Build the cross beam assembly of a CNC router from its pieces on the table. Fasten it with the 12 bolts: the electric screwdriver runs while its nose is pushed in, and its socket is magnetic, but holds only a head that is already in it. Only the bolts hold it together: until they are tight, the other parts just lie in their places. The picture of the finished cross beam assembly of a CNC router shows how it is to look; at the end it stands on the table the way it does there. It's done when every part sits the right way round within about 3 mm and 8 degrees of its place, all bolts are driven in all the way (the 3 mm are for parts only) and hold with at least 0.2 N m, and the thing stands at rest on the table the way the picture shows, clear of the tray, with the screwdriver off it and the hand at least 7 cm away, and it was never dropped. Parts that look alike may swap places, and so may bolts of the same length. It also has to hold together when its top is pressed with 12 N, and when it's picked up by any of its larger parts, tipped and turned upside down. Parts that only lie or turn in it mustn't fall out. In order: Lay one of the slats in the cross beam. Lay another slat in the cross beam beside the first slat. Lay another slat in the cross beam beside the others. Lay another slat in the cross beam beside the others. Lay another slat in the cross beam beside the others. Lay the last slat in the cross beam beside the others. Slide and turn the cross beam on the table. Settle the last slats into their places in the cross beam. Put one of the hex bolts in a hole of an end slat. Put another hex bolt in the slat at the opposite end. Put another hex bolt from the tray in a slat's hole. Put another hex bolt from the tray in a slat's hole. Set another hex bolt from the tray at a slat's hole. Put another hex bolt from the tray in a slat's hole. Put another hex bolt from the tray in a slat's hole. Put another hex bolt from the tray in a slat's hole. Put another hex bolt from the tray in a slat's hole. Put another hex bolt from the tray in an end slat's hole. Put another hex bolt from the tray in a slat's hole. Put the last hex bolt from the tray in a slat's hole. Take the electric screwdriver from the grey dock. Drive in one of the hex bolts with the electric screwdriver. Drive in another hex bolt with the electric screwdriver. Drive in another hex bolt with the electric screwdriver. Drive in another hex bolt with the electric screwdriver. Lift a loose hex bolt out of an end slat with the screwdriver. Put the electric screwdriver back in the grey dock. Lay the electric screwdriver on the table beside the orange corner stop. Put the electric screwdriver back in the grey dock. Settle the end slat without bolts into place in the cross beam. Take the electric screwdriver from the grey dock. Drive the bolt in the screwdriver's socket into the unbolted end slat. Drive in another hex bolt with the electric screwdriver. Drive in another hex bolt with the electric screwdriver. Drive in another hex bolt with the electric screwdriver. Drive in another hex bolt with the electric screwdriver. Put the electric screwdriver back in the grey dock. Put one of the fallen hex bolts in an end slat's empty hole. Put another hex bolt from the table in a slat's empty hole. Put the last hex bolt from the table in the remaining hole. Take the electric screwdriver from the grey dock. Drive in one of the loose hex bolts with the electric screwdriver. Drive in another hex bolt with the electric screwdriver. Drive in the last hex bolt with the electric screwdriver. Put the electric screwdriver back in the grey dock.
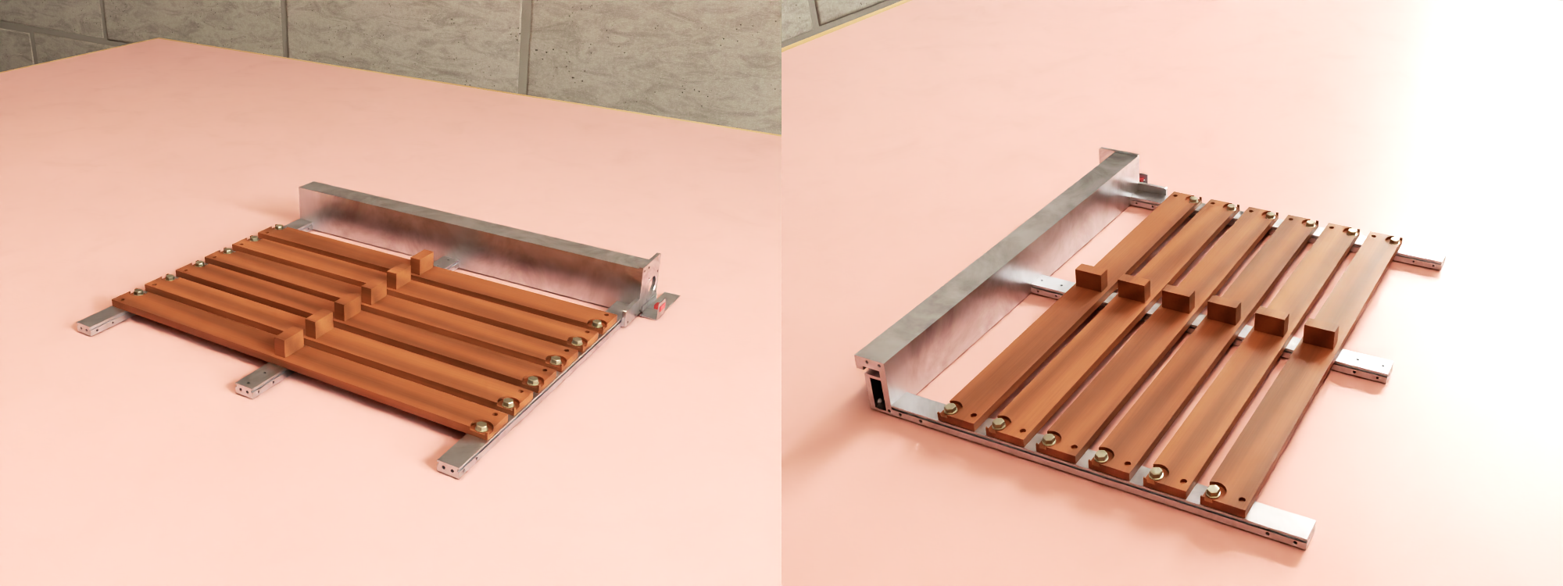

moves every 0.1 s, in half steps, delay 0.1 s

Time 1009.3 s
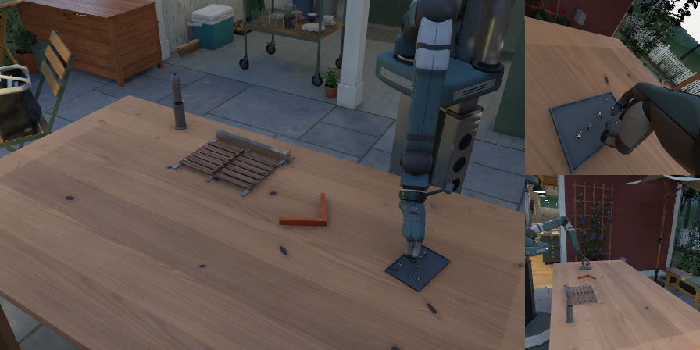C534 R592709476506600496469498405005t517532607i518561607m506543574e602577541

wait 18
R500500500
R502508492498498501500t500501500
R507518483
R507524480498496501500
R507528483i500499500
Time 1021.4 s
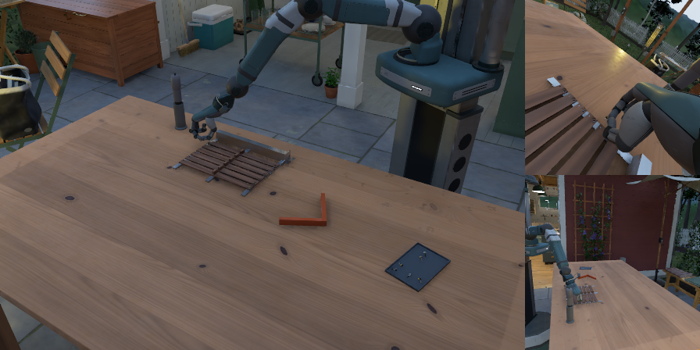C534 R445709623490597479406498535000t517539606i519551608m507545563e536592624

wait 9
R500502491
R499504480500498500500
R496508475500496500500
R496510475500496500500
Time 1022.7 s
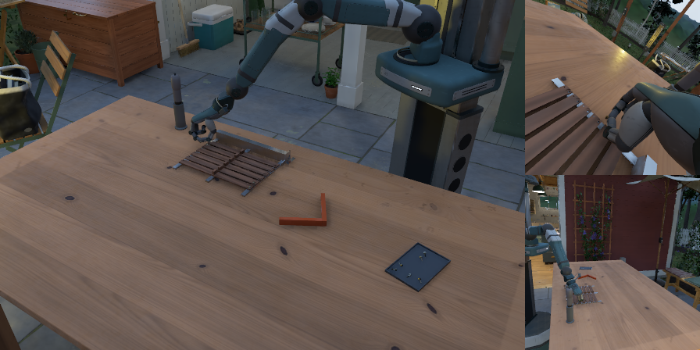C534 R445709621490597478406498534000t517539606i519551608m507545563e536592623

R497512481
R499512489500498500500
R500510496
R499506498
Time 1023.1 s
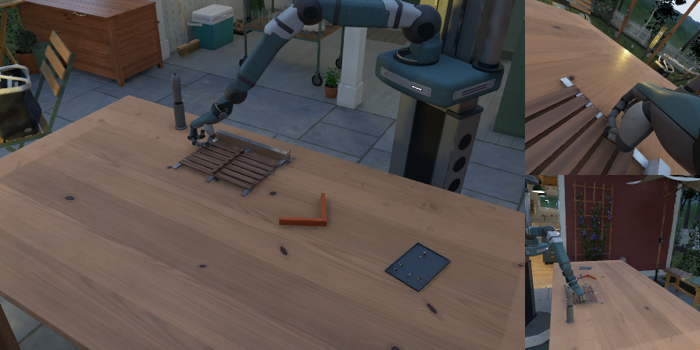C534 R445712617491597478405498532000t517539606i519551608m507545563e535595621

R500504500
hold
R500502500
hold
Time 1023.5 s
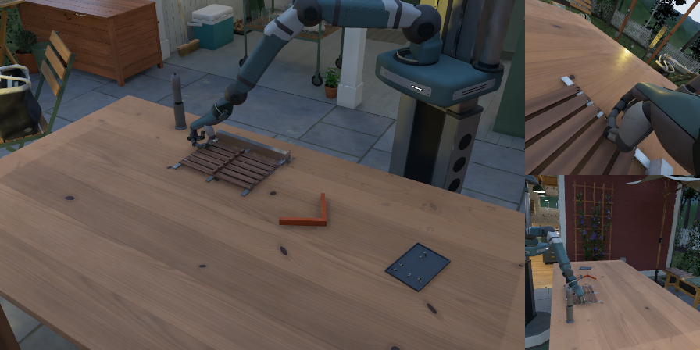C534 R444713617490597478405498532000t517539606i519551608m507545563e535596621

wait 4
Rt500503499i501496498
Rt500501499i500499499
Rt500499500i500501500
Rt500496500i499504500
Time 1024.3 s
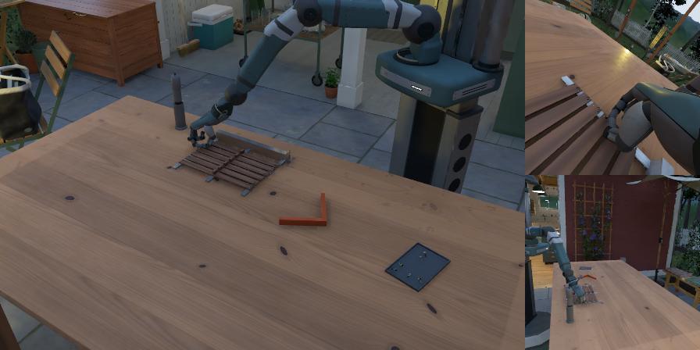C534 R444713617490597478405498532000t517539606i519551608m507545563e535596621

Rt500495501i499505500
Rt500497500i499506500m500499503
Rt500499500m500499506
Rt500501500m500500506
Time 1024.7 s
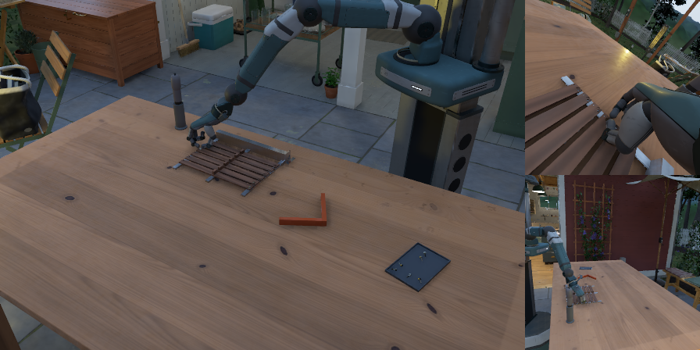C534 R444713617490597478405498532001t517535606i519556608m507545564e535596621

Ri500501500m500500506
Rm500500502
Rm500500502
Rm499500503
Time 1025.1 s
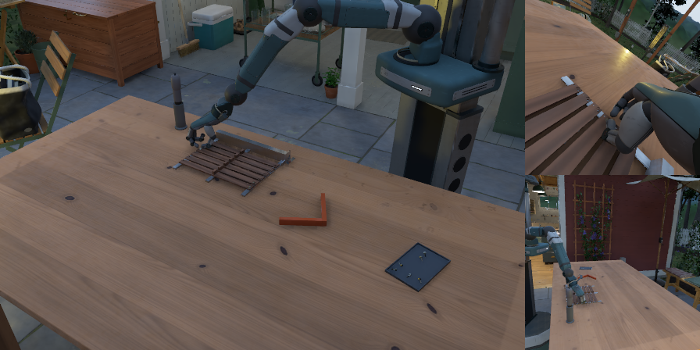C534 R444713617490597478405498532001t517536606i519559608m507544571e535596621

hold
R500496500
R499492498m500500501
R497492495
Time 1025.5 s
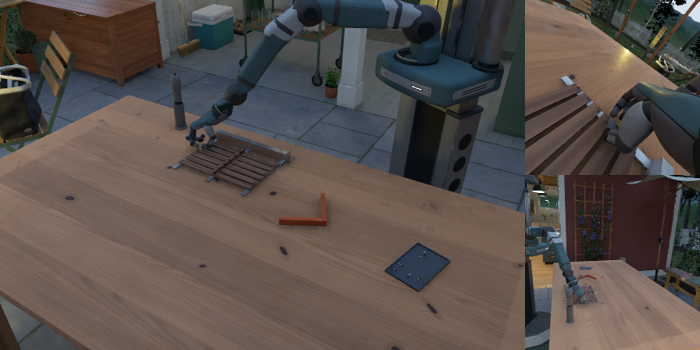C534 R444713617490597478405498532000t517536606i518559608m506544573e535596621

R497492490500498500500t500504500i500495500
R493494483
R492498477500496500500i500495500
R491504480t500503500i500496500
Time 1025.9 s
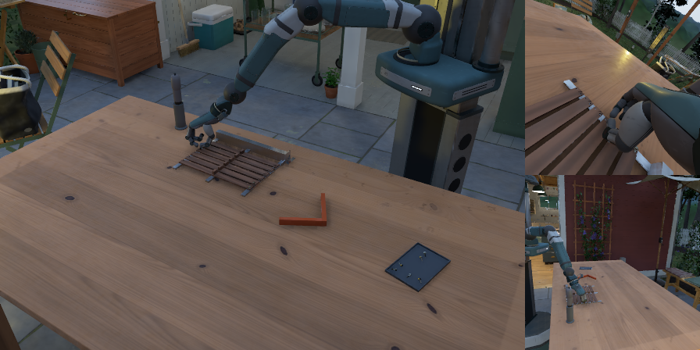C534 R444711615491597478405498531000t517538606i519555608m506544574e535595620

R495508487500498500500t500503500
R496510493t500503500
R499508498t501501499i501497498
R502506504m500500498
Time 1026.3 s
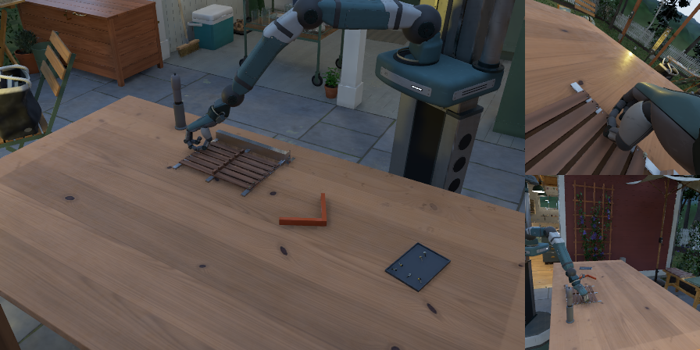C534 R442712612491597478404498529000t517541607i519553609m506544574e535598619

R503504505m500500497
R503504505t500502499m500500497
R504502507500502500500t500502499m500500498
R504498507m500500498
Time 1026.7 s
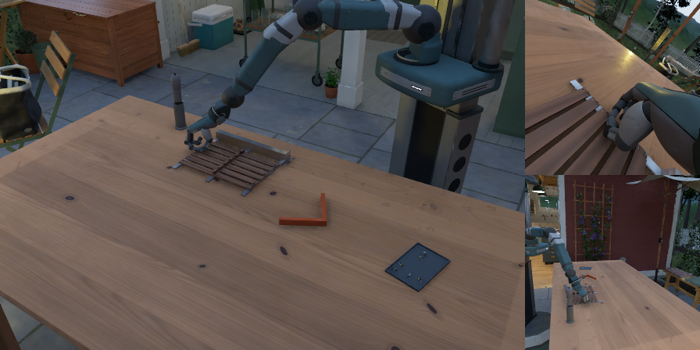C534 R443714613491597478404498529000t518540606i520552608m506544571e535598619

R502498508
R501496506
R503496505
R504498507500502500500
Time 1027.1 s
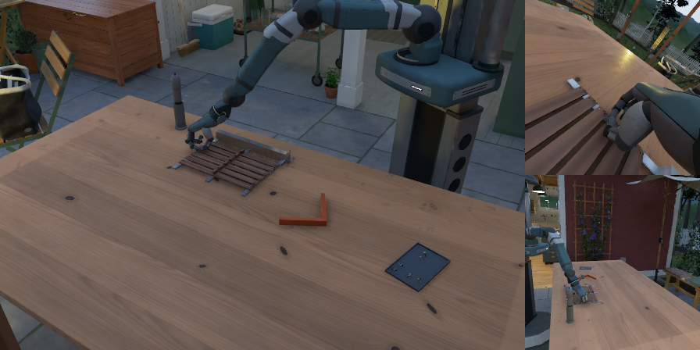C534 R443713614491597478405498530000t518541606i520551607m506544569e535597620

R502496508
R502492504
R503488505
R505482531500506500500
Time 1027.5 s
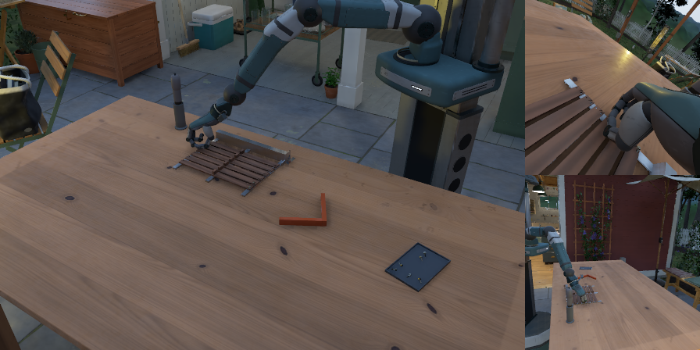C534 R444712616491597478405498531000t518541606i520551607m506544569e535596621

R508480553500510500500
R507488539
hold
hold
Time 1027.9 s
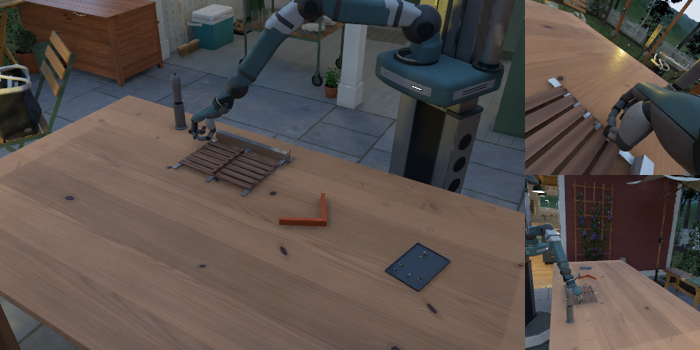C534 R445709623489597478406498535000t518541606i520551607m506544569e536592624

hold
hold
hold
hold
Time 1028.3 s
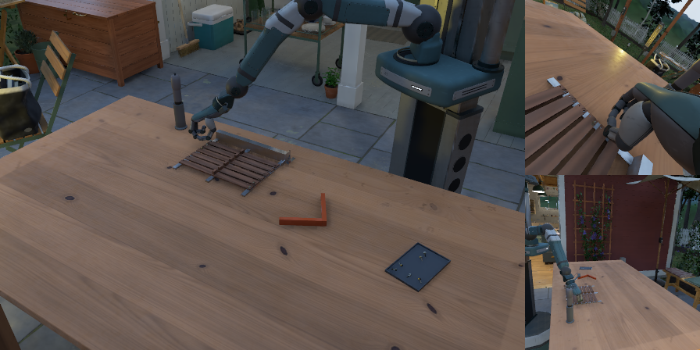C534 R445709623490597479406498535000t518541606i520551607m506544569e536592624

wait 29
R499502489500498500500t500498500i499502500m500500501
R495506478500496500500t500492502i499510501m500500503
R495512473500496500500t500488501i498514501m500500502
R497514477500496500500t499489501i498513501m500500502
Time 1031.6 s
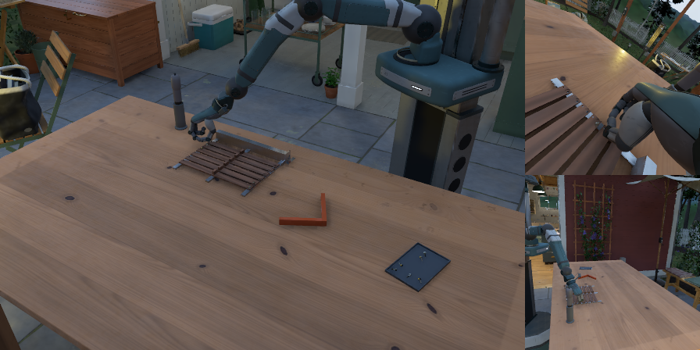C534 R445709621490597478406498534000t518538606i519554607m506544570e536593623

R500516487t500493500i499507500m500500502
R502514495t500497499m500500502
R499508498m500500502
hold
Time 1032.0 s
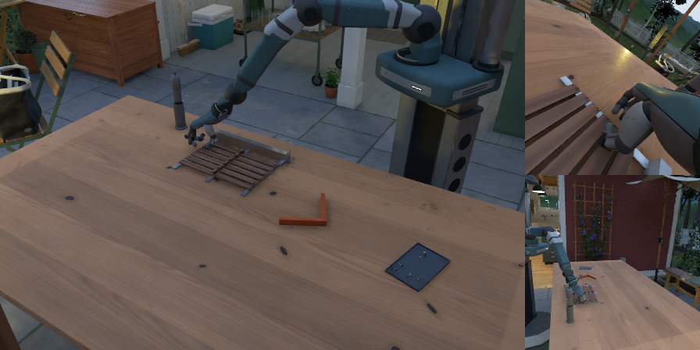C534 R444713618491597478405498532012t517528607i517566608m506544573e535596622

hold
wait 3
R500502500
Rt500504500i500495500
Rt500505500
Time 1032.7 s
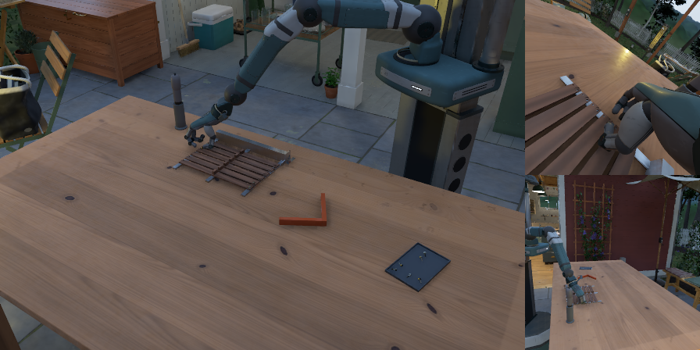C534 R444713618491597478405498532012t518527606i518566608m506544574e535597622

Rt500503500i500498500
Ri500498499m500500499
Rt500503499i501496498m500500497
Rt500504498i501495498
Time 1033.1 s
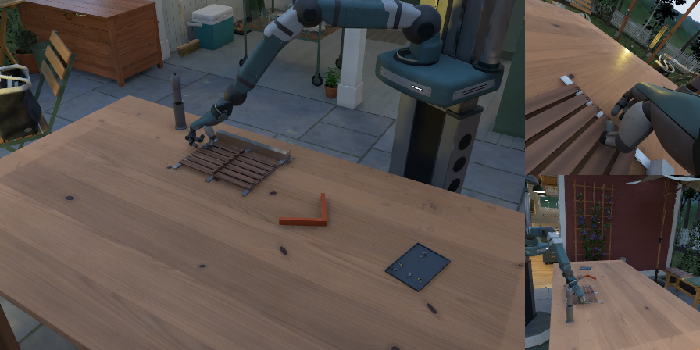C534 R444713618491597478405498532006t518531606i518562607m506544574e535597622

Rm500500497
Rt500504499i500497499m500500497
Rt500502500i500499500m500500497
Rt500503500i500498500m500500497
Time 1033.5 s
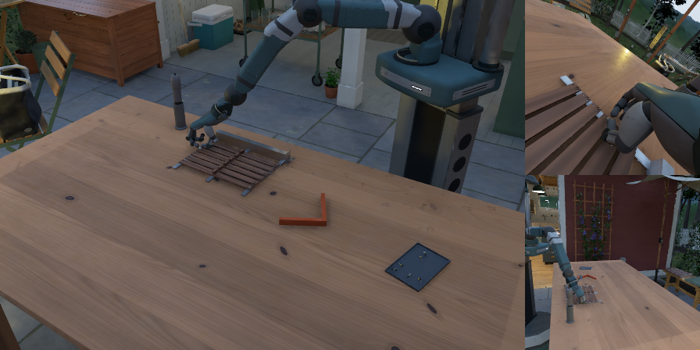C534 R444713618491597478405498532000t518536604i519557606m506544569e535597622

Ri500497500m500500497
Rt500503499m500500497
Rt500498502i500502502m500500506
Rm500500506
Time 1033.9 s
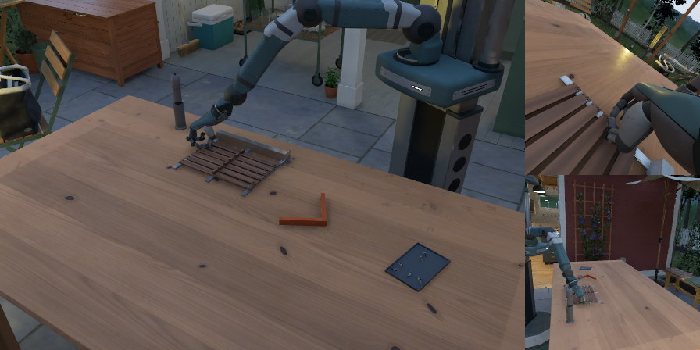C534 R444713618491597478405498532000t518539604i519555606m506544566e535597622

Rt500497502i499503502m500500506
Rm500500503
Rt500497500i499503500
hold
